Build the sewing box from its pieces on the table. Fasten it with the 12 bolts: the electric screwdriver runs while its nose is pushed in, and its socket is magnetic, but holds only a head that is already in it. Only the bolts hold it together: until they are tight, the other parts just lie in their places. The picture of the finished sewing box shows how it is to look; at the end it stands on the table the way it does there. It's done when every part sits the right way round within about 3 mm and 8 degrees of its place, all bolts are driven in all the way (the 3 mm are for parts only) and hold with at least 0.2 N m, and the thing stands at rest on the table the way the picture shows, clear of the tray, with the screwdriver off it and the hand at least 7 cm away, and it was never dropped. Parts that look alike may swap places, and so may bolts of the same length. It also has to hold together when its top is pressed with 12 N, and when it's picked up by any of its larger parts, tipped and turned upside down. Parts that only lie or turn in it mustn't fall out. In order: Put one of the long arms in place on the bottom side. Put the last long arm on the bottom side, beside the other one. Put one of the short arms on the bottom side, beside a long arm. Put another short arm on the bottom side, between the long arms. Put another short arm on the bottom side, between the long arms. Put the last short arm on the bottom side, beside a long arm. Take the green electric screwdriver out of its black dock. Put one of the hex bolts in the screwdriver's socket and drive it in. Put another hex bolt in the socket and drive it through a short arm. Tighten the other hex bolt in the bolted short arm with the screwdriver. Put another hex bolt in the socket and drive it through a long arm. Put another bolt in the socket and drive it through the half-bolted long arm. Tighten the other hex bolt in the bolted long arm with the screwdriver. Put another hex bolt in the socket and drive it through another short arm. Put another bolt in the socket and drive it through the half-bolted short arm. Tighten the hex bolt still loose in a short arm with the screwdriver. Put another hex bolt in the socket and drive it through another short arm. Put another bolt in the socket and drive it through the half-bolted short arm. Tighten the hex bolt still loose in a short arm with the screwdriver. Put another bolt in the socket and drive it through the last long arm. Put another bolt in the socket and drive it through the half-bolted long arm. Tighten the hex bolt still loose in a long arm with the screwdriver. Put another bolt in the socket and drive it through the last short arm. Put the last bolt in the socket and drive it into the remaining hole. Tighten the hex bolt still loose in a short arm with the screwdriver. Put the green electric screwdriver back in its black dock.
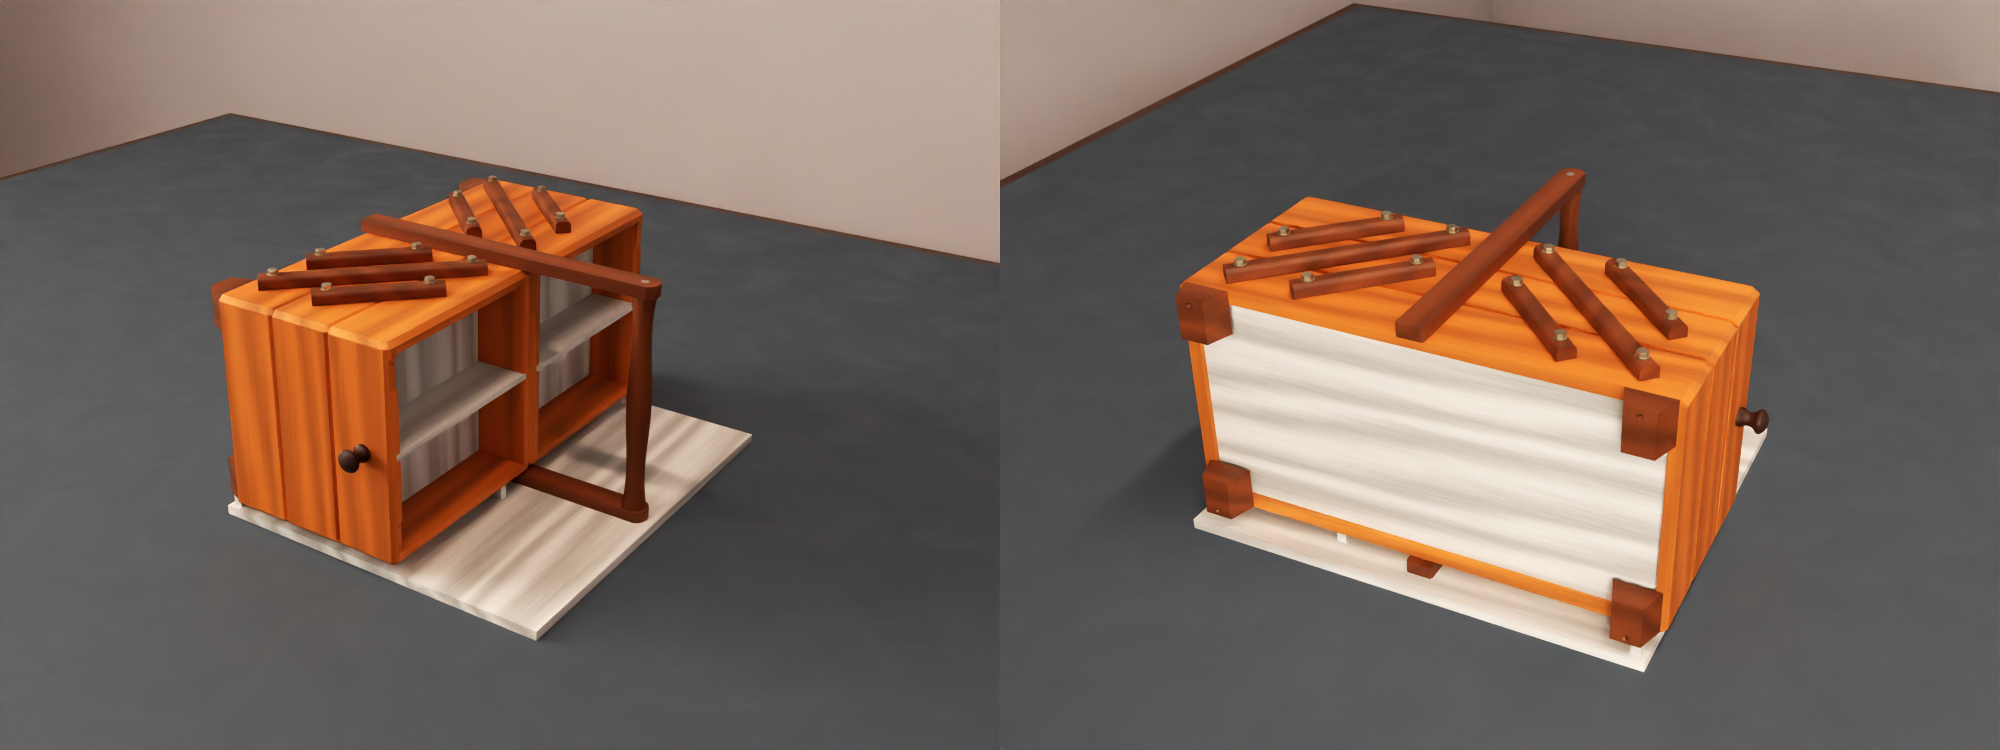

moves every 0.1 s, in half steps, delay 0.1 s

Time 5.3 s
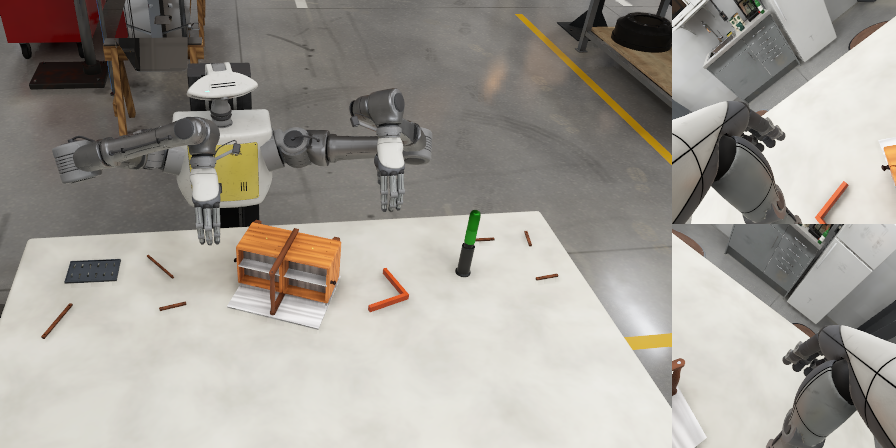C536 R431755589500600501510501401104t509490633i525612635m507613635r489613631e344722614 L542741617497600500483500599104t509510633i525388635m507387635r489387631e572747696

R498498502 L498498502
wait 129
R498494502 L498492502
R498484502e500488498 L498482502e500486496
R498470502e500474498 L496470502e500472498
R496458504e500462498 L496458504e500460498
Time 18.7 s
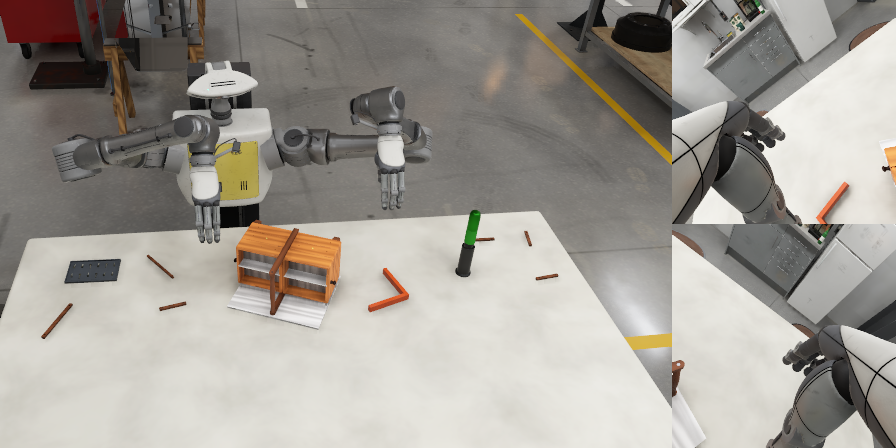C536 R431751588500600501510501401104t509490633i525612635m507613635r489613631e344718614 L542738617497600500483500599104t509510633i525388635m507387635r489387631e572744696

R496450504e500452498 L498448504e500452496
R498440502e500442498 L498440502e500444496
R498434502e502436496 L498434502e500438496
R498432502e501434492 L498432502e502434496
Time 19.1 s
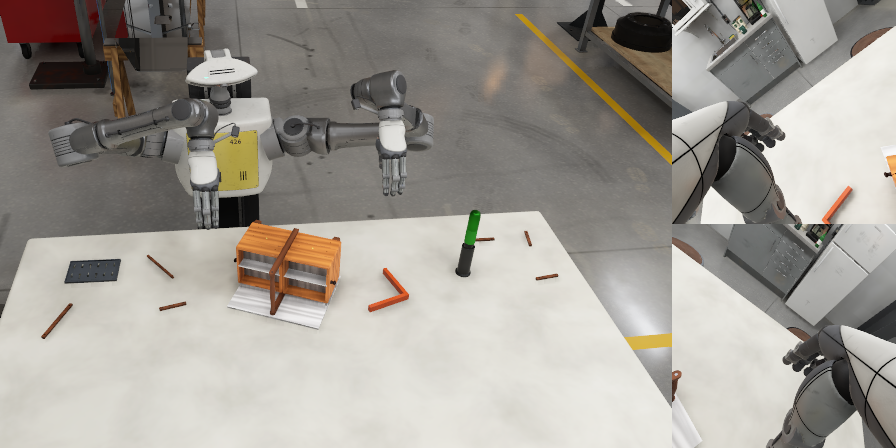C536 R431739589500600501510501401104t509490633i525612635m507613635r489613631e345706615 L542725617497600500483500599104t509510633i525388635m507387635r489387631e571732696

R498432502e501432490 L496432504e504434496
R498434502e499430486 L496432504e506436496
R498440502e499434482 L498438502e508440495
R496448502e497442478 L498448502e510448495
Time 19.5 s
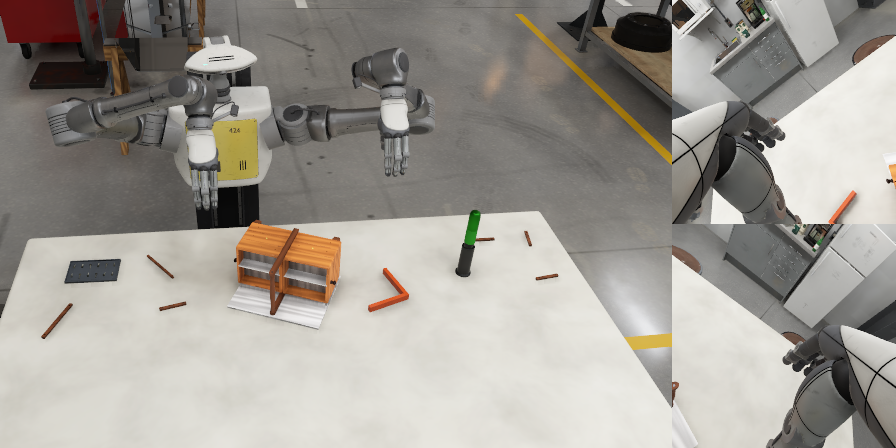C536 R431725588500600501510501401104t509490633i525612635m507613635r489613631e345693617 L542711617497600500483500599104t509510633i525388635m507387635r489387631e570718696

R496458502e497450478 L498458502e510458495
R498470502e498462476 L498470502e511470493
R498484504e497476478 L496482502e511484493
Re499488482
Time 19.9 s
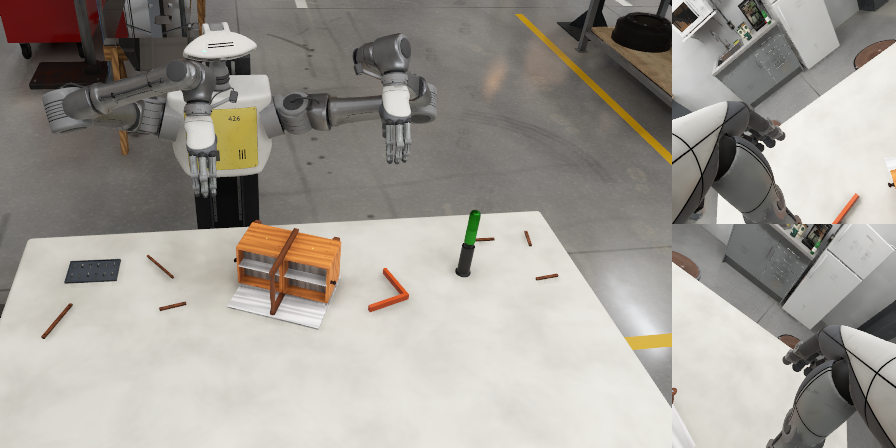C536 R431718589500600501510501401104t509490633i525612635m507613635r489613631e345686615 L542704617497600499483500599104t509510633i525388635m507387635r489387631e571711696

Le504502494
hold
hold
hold
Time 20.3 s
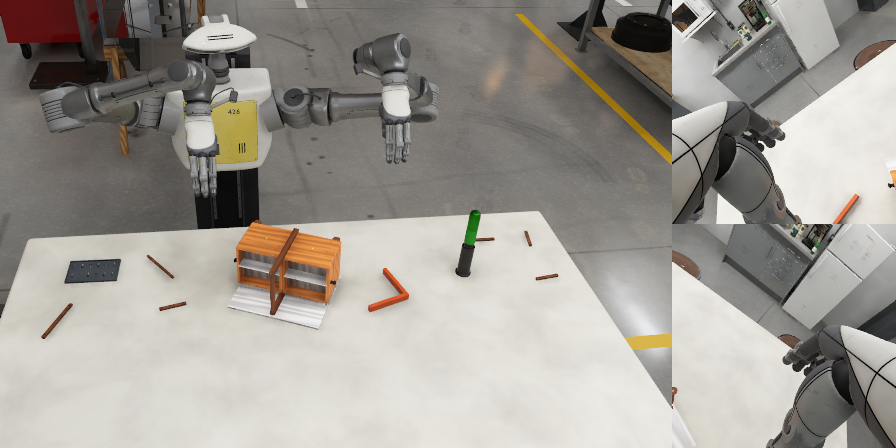C536 R431718589500600501510501401104t509490633i525612635m507613635r489613631e344685614 L542705617497600500483500599104t509510633i525388635m507387635r489387631e572711696

R498496502
B499503500
B498512500
B496524500
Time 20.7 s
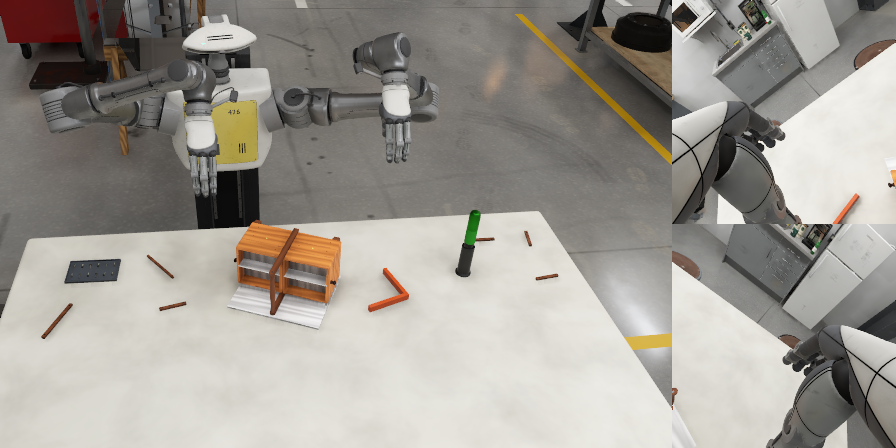C536 R433718589500600501510501401104t509490633i525612635m507613635r489613631e347685615 L544704618498600500483500599104t509510633i525388635m507387635r489387631e574711697

B493535499
B491544499
L508500507 B490551500
B489556500
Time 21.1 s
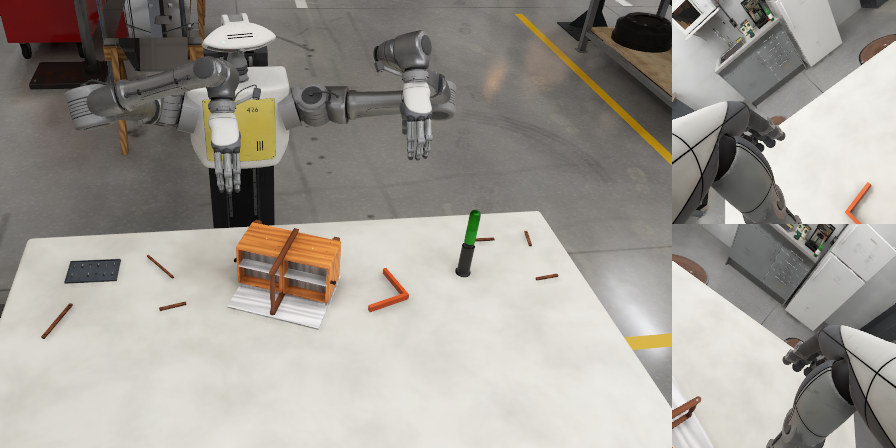C536 R453718597500600501510501401104t509490633i525612635m507613635r489613631e364685621 L565704625498600500483500599104t509510633i525388635m507387635r489387631e592711703

B488559499
B488559499
B489557500
B490552500
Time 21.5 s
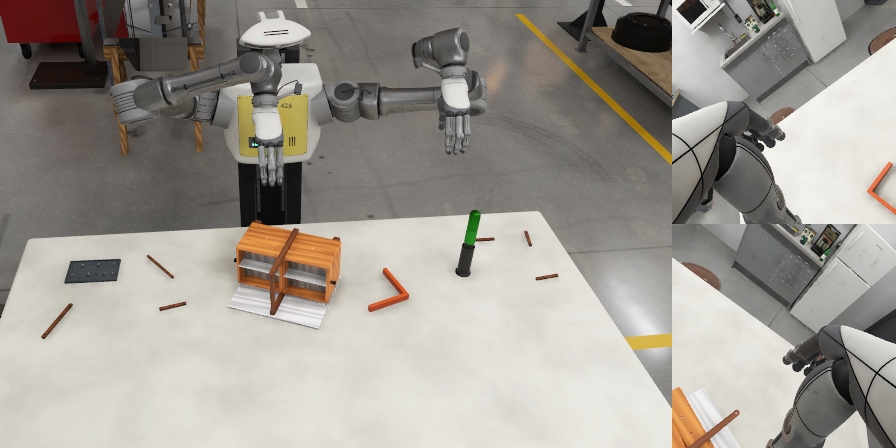C536 R478718606500600501510501400104t509490633i525612635m507613635r489613631e388685630 L590705634497600500483500599104t509510633i525388635m507387635r489387631e616711711

B491545500
B493536500
B495525500
B497514500
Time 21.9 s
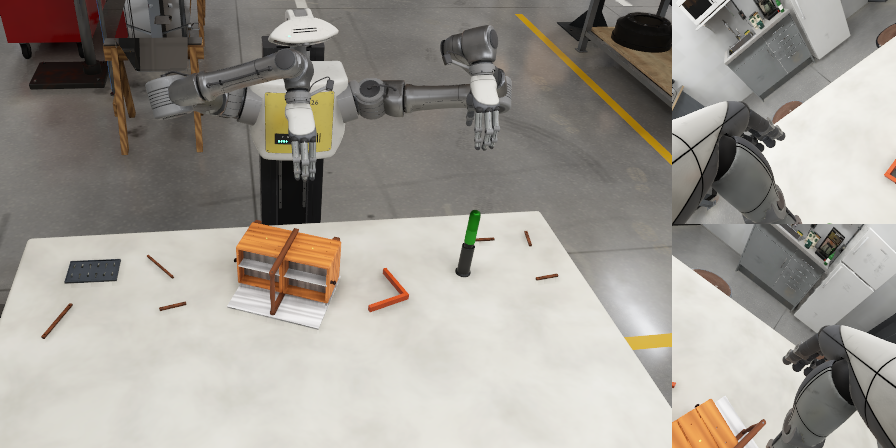C536 R491718610499600501510501400104t509490633i525612635m507613635r489613631e403685636 L602705638497600500483500599104t509510633i525388635m507387635r489387631e631711716

hold
hold
hold
hold
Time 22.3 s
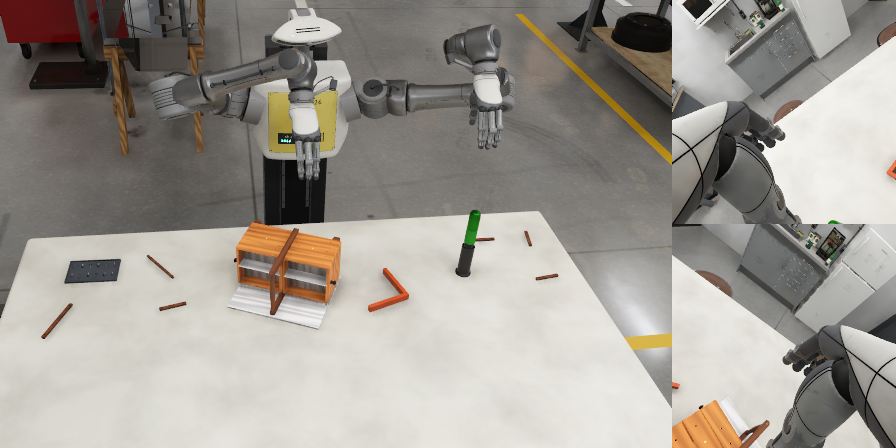C536 R490718610500600501510501400104t509490633i525612635m507613635r489613631e405685636 L602704638498600500483500599104t509510633i525388635m507387635r489387631e633711717

hold
hold
hold
hold
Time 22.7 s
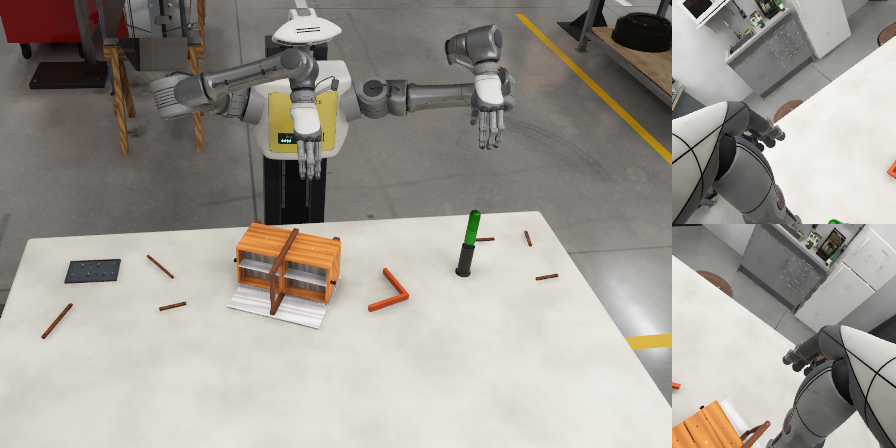C536 R491718610500600501510501400104t509490633i525612635m507613635r489613631e405685636 L603705638497600500483500599104t509510633i525388635m507387635r489387631e633711717

hold
hold
hold
Li498500500m499513500r500505501
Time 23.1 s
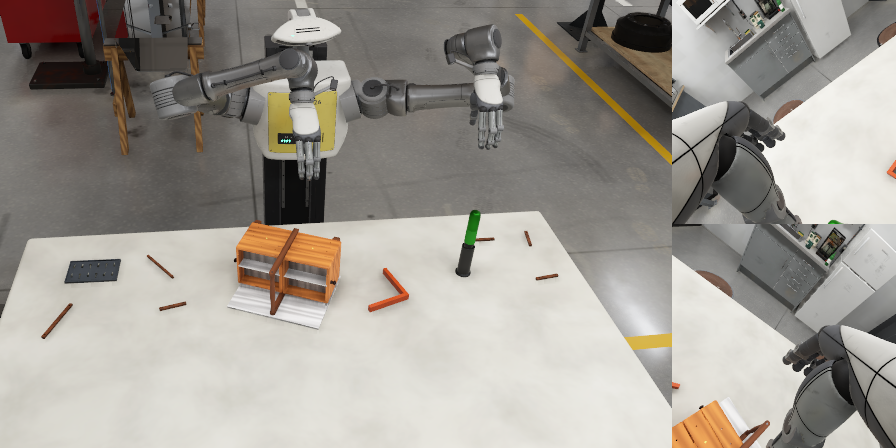C536 R491718610500600501510501400104t509490633i525612635m507613635r489613631e405685636 L603705638497600500483500599104t509510633i525388635m506388635r489387631e633711717

Li495500500m498542489r499529498
Li493500500m499560463r499563474
Li494500500m501549448r501562447
Li496500500m502523458r504535447
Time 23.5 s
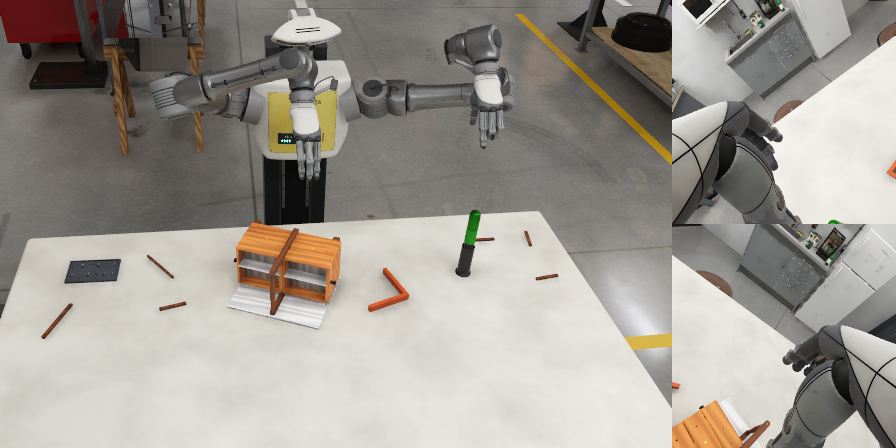C536 R491718610500600501510501400104t509490633i525612635m507613635r489613631e405685636 L603705638497600500483500599074t509510633i518388635m506451592r490454594e633711717

Lm501505479r503509468
Lr500502491
Lr500501495
hold
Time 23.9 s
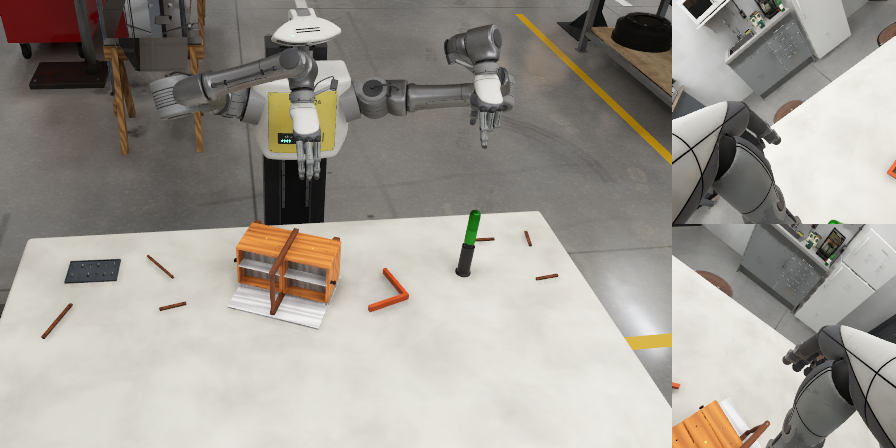C536 R491718610500600501510501400104t509490633i525612635m507613635r489613631e405685636 L603705638497600500483500599073t509510633i516390635m506453581r490457574e633711717

Ri498500500m499491500r500498500
Ri496500500m498468493r499474500
Ri493500500m499444471r499442481
Ri493500499m501448453r500436454
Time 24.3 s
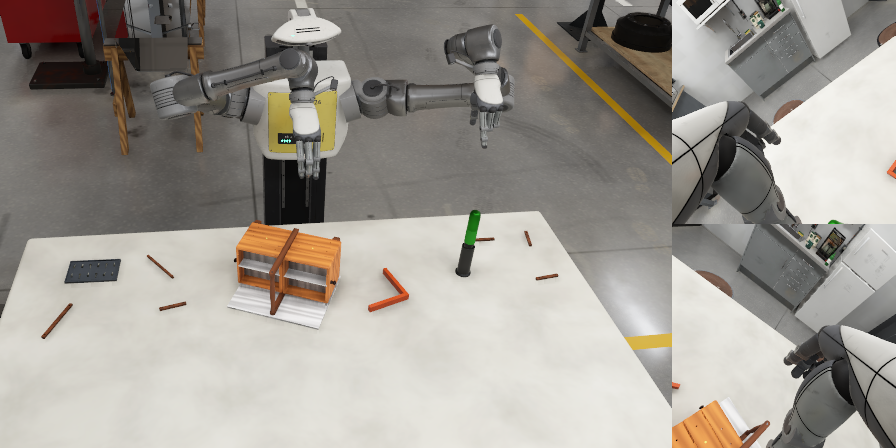C536 R491718610500600501510501400089t509490633i521612635m505579627r487584630e405685636 L603705638497600500483500599073t509510633i516390635m506453581r489457572e633711717

Rm502468454r501460446
Rr502486463
hold
Rm500500497r501499493
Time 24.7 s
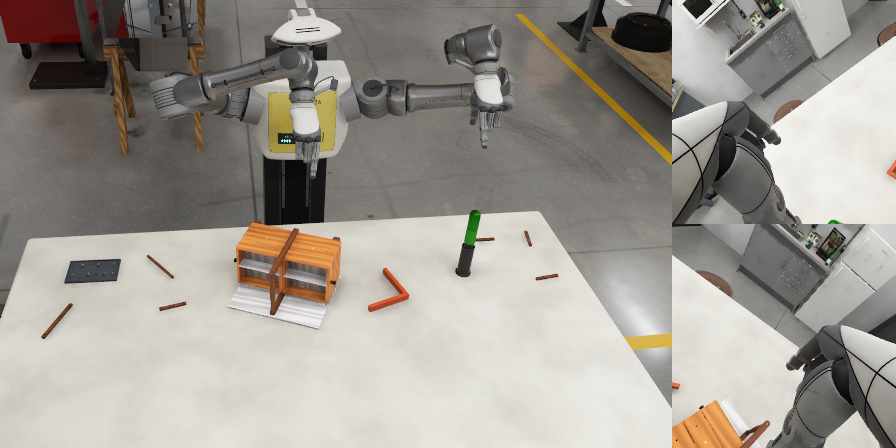C536 R491718610500600501510501400071t509490633i516608636m507547582r489543576e405685636 L603705638497600500483500599073t509510633i516390635m506453581r489457572e633711717

Rm500500499r500501495
hold
hold
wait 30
R500500504502500496500
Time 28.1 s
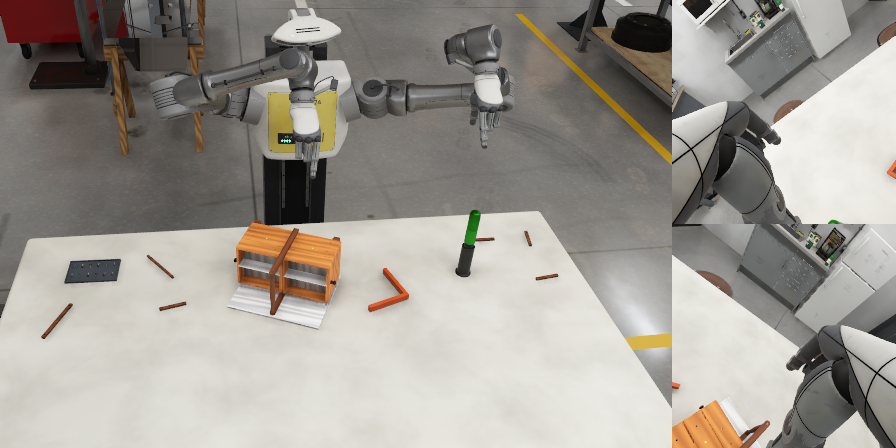C536 R491718610500600501510501400071t509490633i516608636m507547581r489544572e405685636 L603705638497600500483500599073t509510633i516390635m506453581r489457572e633711717

R505504508505502490500
R513508513509504485500e494510498
R519510519516504477500e490512497
R526508526522508467500e486518495
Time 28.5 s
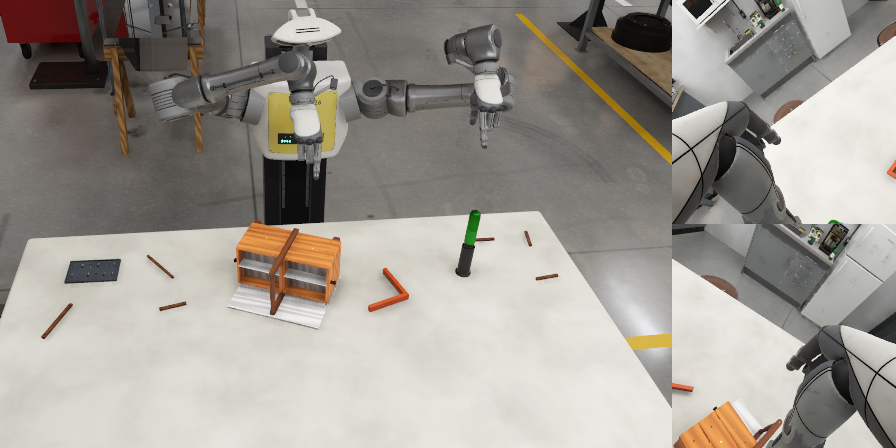C536 R496720614514598510507509401071t509490633i516608636m507547581r489544572e404687636 L603705638497600500483500599073t509510633i516390635m506453581r489457572e633711717

R532506532531512460500e482524493
R538502537537514452500e478530493
R541494541546520445500e474536494
R541482545556526442500e470538494
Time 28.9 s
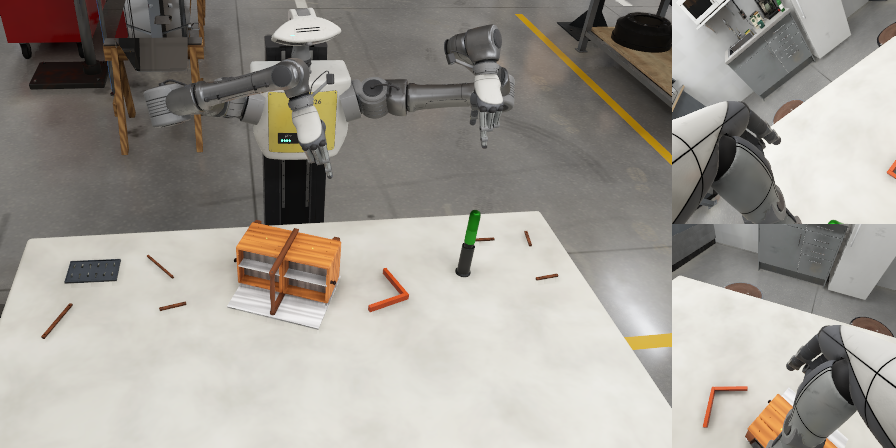C536 R507721623545584530503532405071t509490633i516608636m507547580r489544572e399692635 L603705638497600500483500599073t509510633i516390635m506453581r489457572e633711717

R539468543566530438500e468542496
R536450536578536435500e464546498
R526434524591540434500e462550498
R516420507603544433500e460552499
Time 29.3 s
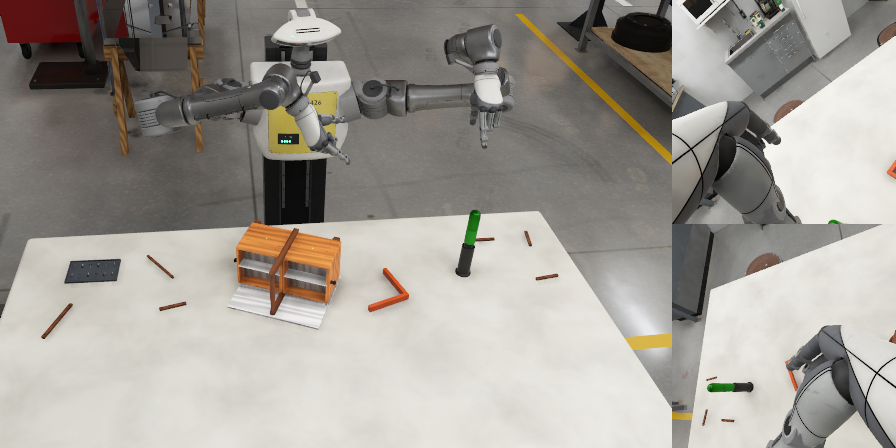C536 R520704634587521544508583444071t509490633i516608636m507547580r489544572e392700635 L603704638497600500483500599073t509510633i516390635m506453581r489457572e633711717

R501412482615548433500e458556503
R483410455624550436500e458558505
R463414425634548437500e455558509
R445428398645548435500
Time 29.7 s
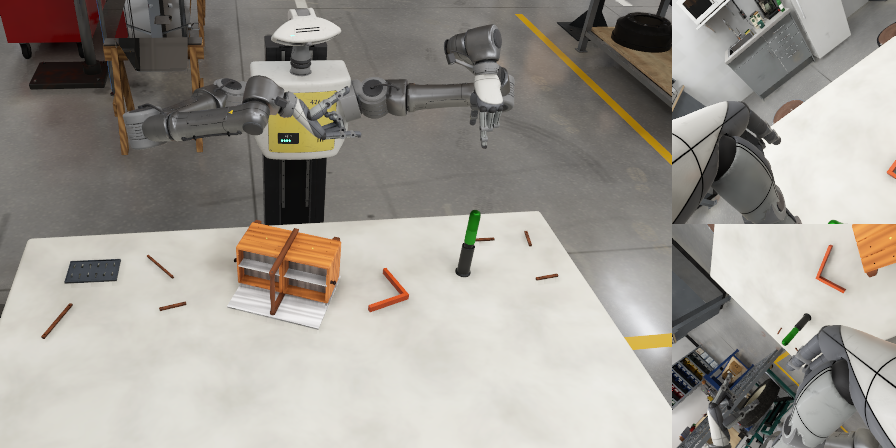C536 R518679619590456492544586525071t509490633i516608636m507547580r489544572e382709636 L603705638497600500483500599073t509510633i516390635m506453581r489457572e633710717

R426456373651546434500
R407486356653544432500
R392522347655544430500
R378558348655544426500
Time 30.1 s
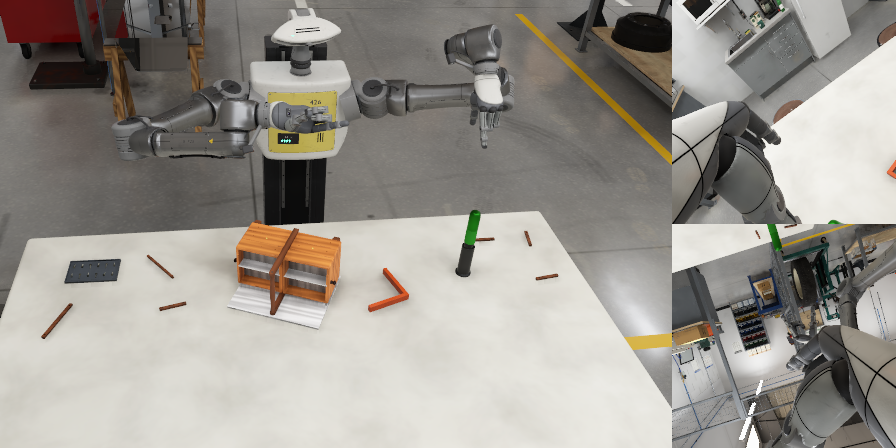C536 R499675585559469425580509559071t509490633i516608636m507547580r489544572e372720641 L603705638497600500483500599073t509510633i516390635m506453581r489457572e633711717

R369594359653546422500
R360622375648552420500
R349628396636560417500
R333608423620568416500e457528537
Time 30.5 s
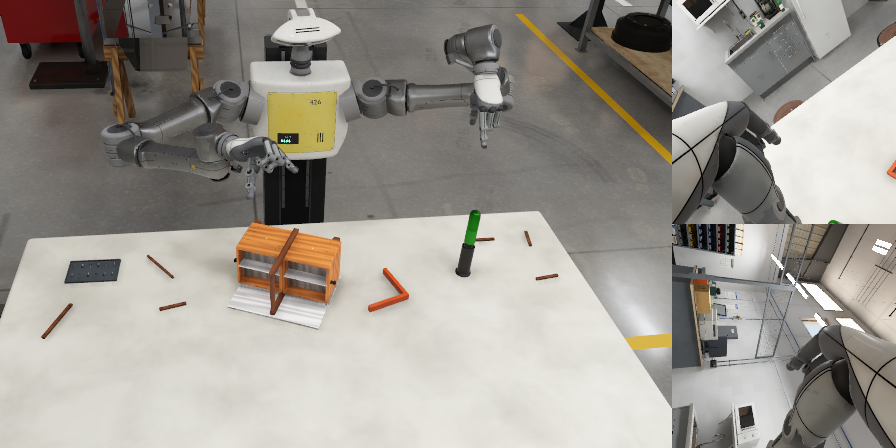C536 R466704553529543415567427487071t509490633i516608636m507547580r489544572e363729647 L603705638497600500483500599073t509510633i516390635m506453581r489457572e633711717

R321592446606574415500
R303584455591586420500e459500541
R273584453577598427500e465488538
R246578459562610436500e470482534 Le499504490
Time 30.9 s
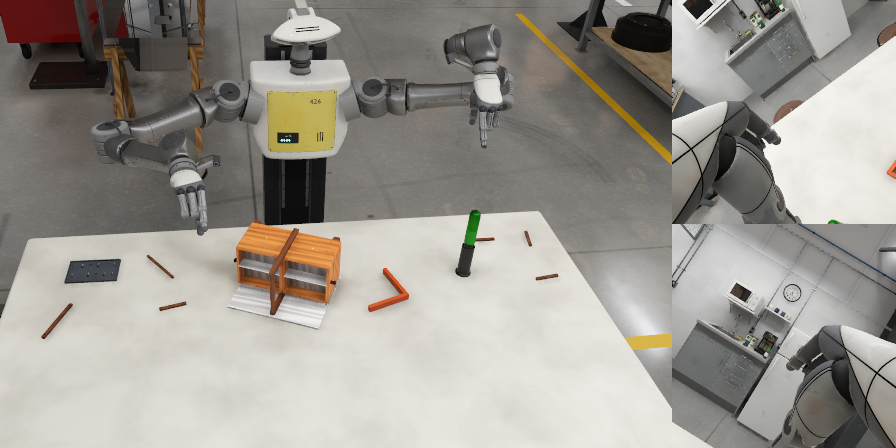C536 R414731542525581447478451416071t509490633i516608636m507547580r489544572e353730657 L603704638497600500483500599073t509510633i516390635m506453581r489457572e633710718

R239568483550614445500e476480530
R251560512539612452500e480484527 Le497510488
R275544537529606460500e482480523
R300536561520600467500 Le500494500
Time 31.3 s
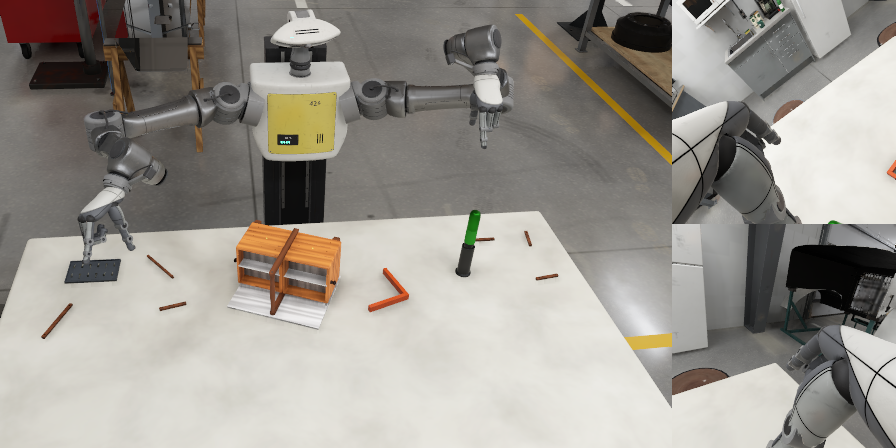C536 R367744545518587454416489447071t509490633i516608636m507547580r489544572e347725665 L602704638497600500483500599073t509510633i516390635m506453581r489457572e633710718

R327530573516590473500e489488519
R355524573513580479500
R381512568511570485500e495484510
R405510566509560489500
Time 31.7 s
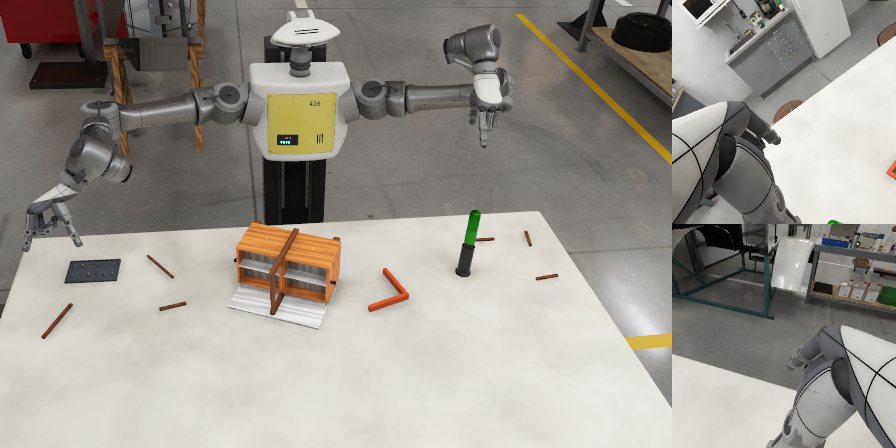C536 R334751562506589455401509504071t509490633i516608636m507547580r489544572e343722670 L602704638497600500483500599073t509510633i516390635m506453581r489457572e632711717

R430504558507546492500
R449500545506534496500
R468500528504522498500
R487500513502510500500
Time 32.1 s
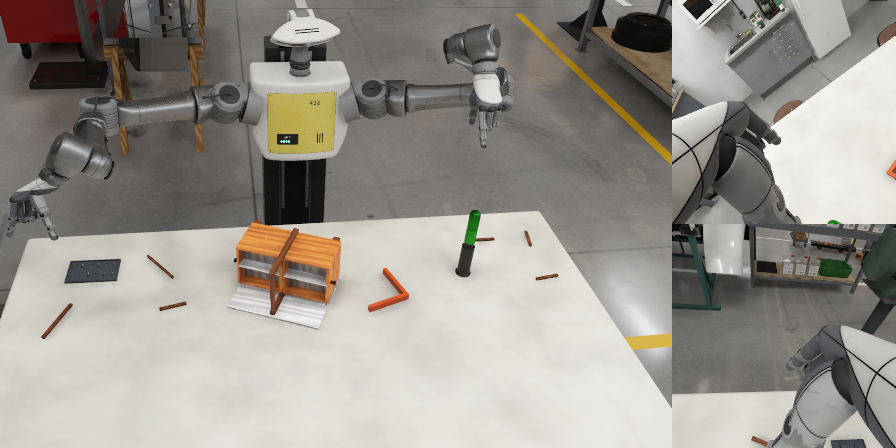C536 R322752572499590457406513530071t509490633i516608636m507547580r489544572e342721672 L602704638498600500483500599073t509510633i516390635m506453581r489457572e632711717

hold
hold
hold
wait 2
R502502504t501505501i500499500
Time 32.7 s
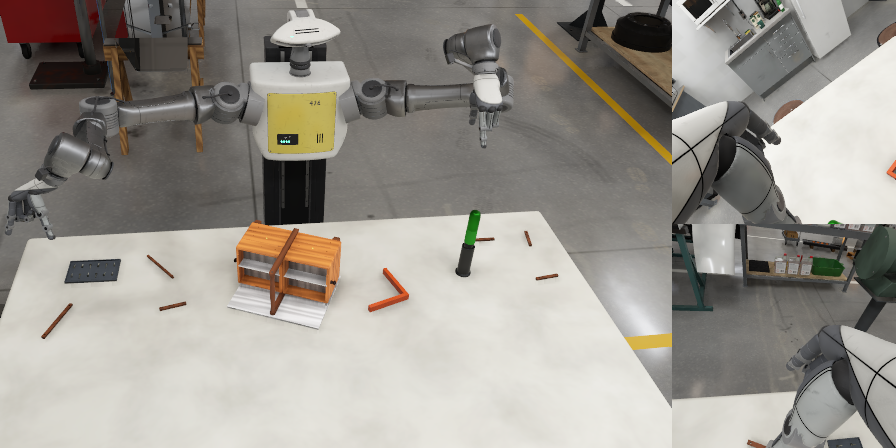C536 R322752572498591458406513532071t509490633i516608636m507547580r489544572e342721672 L602704638498600500483500599073t509510633i516390635m506453581r489457572e632711717

R502508504t501509501i500496500
R501526508t502511501i500494500
R505550514t502511500i500496499
R509572521t502510499i500499498e487512519
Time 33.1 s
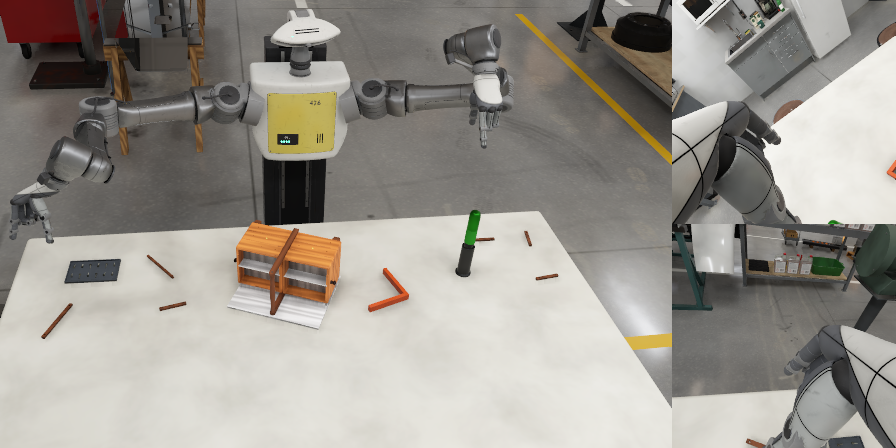C536 R323759573498591458406513532055t511502634i516598638m507547580r489544572e341723674 L602704638497600500483500599073t509510633i516390635m506453581r489457572e632711717

R510582527t502509496
R510586527t502509493i500497499
R513592523t503510490i500493496
R513592519t503510492i500490493
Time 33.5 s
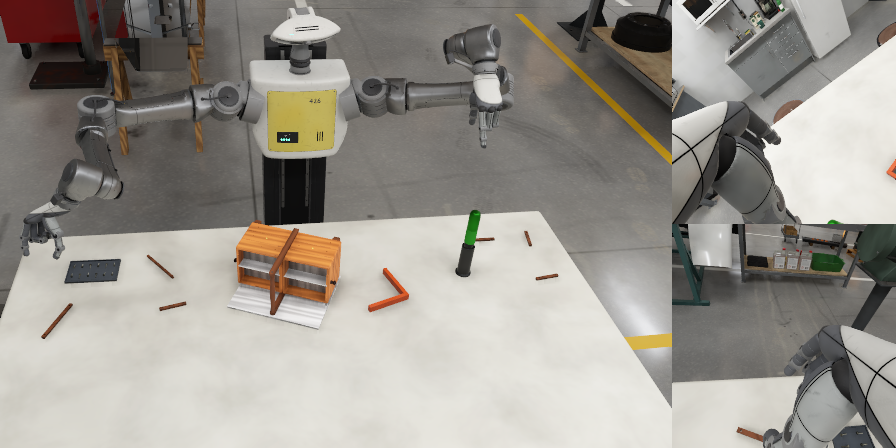C536 R325778578498590458406513532040t513515627i516594635m507547580r489544572e338727680 L602704638497600500483500599073t509510633i516390635m506453581r489457572e633710718

R513590521t502510495i500490490e498526506
R511588523t501508498i500491491 Le499506490
R511588523500502500500i501491495e500532502
R513592521i501490498
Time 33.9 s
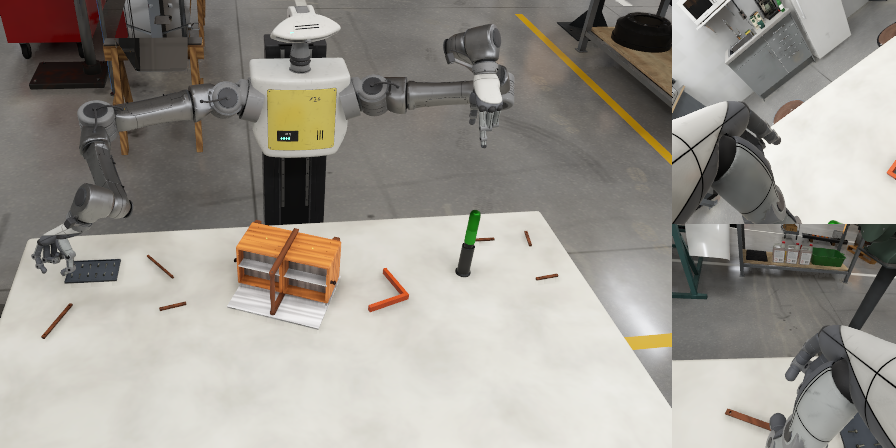C536 R327801583497591458406512533022t515525622i517580624m507547580r489544572e337733682 L602704638497600500483500599073t509510633i516390635m506453581r489457572e633711717

R515586521i500494500
R513586523t500502500i500495500
R511578521t501503500i501495500
R507560516t501503500
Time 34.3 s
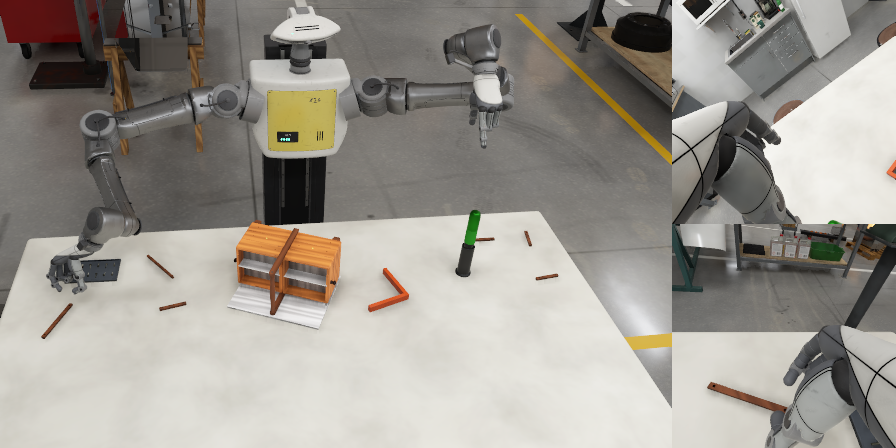C536 R330820587497591458406512533016t516527622i518572624m507547580r489544572e337741683 L602704638497600500483500599073t509510633i516390635m506453581r489457572e633710717

R505536510t500502499i500497499e502514496
R502512506t501510497i501490496m500500497r500500498
R500500504t501516495i502485493r500500497
Rt501514497i502487495m500500496r500500497
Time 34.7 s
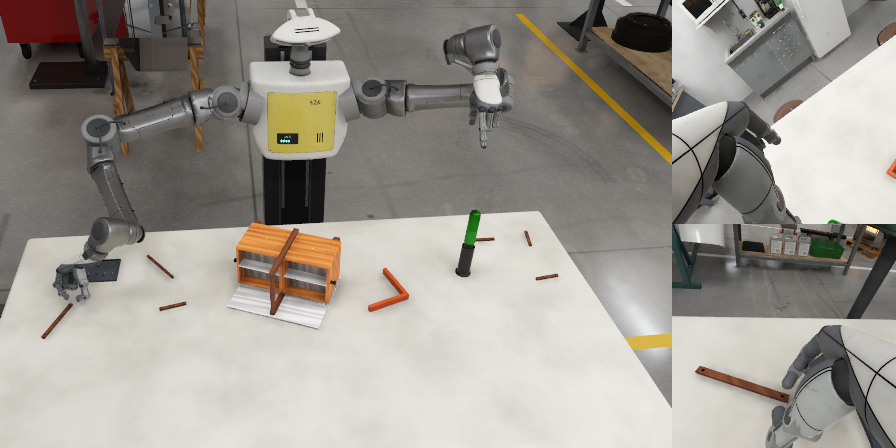C536 R330823588497591458406512533003t517536620i519563620m507547578r489544570e337743683 L602704638498600500483500599073t509510633i516390635m506453581r489457572e633711716

Rt499495502i499508503m500500502r500500502
hold
hold
hold
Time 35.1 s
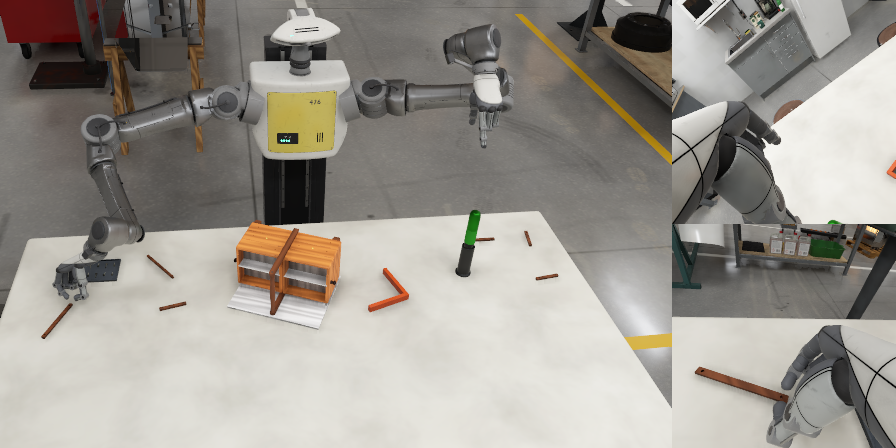C536 R330823588497591458406512533010t517532622i518570623m507547580r489544572e337743683 L602704638498600500483500599073t509510633i516390635m506453581r489457572e633711717

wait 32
R500498500t499498500i499502500
R498500494t499495500i499505500
R497502484
R494506470
